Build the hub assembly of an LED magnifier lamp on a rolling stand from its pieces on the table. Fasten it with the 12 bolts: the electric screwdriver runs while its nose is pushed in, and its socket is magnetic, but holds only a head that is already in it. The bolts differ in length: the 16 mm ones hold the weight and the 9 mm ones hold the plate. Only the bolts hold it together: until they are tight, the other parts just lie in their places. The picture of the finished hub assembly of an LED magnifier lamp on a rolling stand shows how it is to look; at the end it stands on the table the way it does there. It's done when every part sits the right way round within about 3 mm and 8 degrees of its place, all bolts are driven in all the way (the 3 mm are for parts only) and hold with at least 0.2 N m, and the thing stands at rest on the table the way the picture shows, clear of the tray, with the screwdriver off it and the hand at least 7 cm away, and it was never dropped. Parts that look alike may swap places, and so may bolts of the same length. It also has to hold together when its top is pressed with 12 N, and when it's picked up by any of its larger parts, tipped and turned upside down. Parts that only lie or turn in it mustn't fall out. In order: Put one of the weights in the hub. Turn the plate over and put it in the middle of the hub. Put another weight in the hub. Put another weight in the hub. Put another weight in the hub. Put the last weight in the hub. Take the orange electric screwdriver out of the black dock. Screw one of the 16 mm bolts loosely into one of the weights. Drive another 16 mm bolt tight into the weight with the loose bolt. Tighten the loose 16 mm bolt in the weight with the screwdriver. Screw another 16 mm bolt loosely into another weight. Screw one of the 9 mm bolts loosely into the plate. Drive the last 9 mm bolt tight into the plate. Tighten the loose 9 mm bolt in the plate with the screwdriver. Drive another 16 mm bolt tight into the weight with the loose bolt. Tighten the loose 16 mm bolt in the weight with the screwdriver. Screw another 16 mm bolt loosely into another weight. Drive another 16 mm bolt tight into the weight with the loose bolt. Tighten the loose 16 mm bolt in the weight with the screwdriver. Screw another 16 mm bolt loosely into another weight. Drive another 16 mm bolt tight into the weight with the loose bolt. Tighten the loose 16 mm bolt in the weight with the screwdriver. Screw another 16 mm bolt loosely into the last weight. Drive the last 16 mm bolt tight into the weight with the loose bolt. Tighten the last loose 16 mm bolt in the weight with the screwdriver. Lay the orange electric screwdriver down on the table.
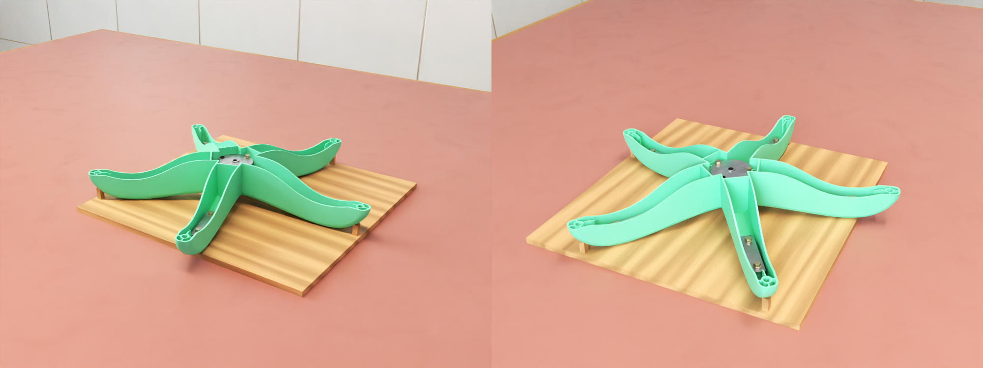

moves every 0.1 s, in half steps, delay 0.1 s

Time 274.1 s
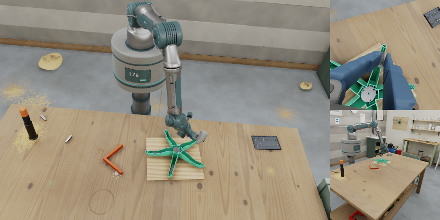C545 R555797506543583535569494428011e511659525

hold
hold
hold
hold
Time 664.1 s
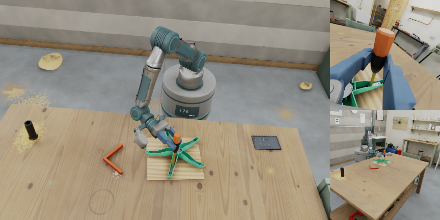C545 R530776471570517430431486428031e511682553

R510500536472498508500
R509500531476498506500
R508500525480498504500
R506498515
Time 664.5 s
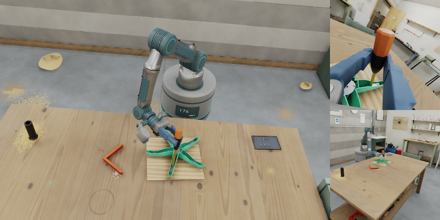C545 R531777477569506428432471432031e508684552

R505492507
R505484503
R505476507
R503472508
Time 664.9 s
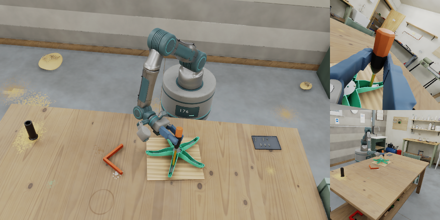C545 R532775478570505428433468433031e507684553

R503472508
R503482506
hold
hold
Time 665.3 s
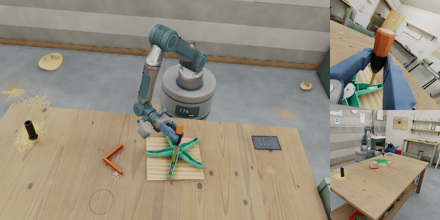C545 R532772479570505428433468433031e509680555

hold
R502496502
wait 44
R509486505500496502500
R519472507503490504500
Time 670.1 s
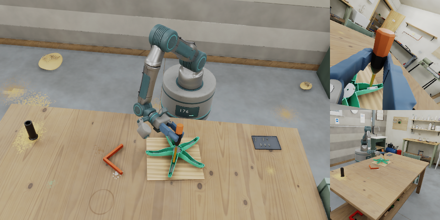C545 R532772479570505429433468433031e509681555

R538464515503484506500
R553466522505478507500
R565472528507472511500
R572478531509466513500
